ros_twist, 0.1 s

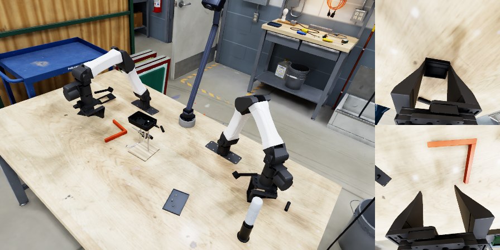R 398 -296 115, -4 1 -100, -2 100 1, 75. L 230 544 25, 1 -1 -100, -87 -49 0, 55. Camera 1019 725 921, -65 -46 -60, -63 77 9

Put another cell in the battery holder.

right_twist: {linear: {x: 0.000, y: 0.000, z: 0.000}, angular: {x: 0.00, y: 0.00, z: 0.00}}
right_gripper: {position: 0.075}
left_twist: {linear: {x: -0.002, y: -0.004, z: 0.020}, angular: {x: -0.03, y: 0.01, z: 0.02}}
left_gripper: {position: 0.055}
